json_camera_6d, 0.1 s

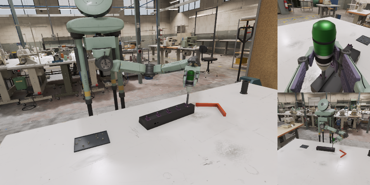R 270 -52 828, -36 57 -74, -93 -14 35, 37. Base. Camera 429, -6 -94 -34
{"arm": {"position": [0.270, -0.052, 0.828], "rotation": [-0.096, -0.810, -0.579, -0.927, -0.139, 0.347], "gripper": 0.037}, "base": [0.000, 0.000, 0.000]}

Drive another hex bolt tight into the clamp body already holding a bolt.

{"arm": {"position": [0.271, -0.051, 0.828], "rotation": [-0.096, -0.810, -0.578, -0.927, -0.138, 0.347], "gripper": 0.020}, "base": [0.000, 0.000, 0.000]}
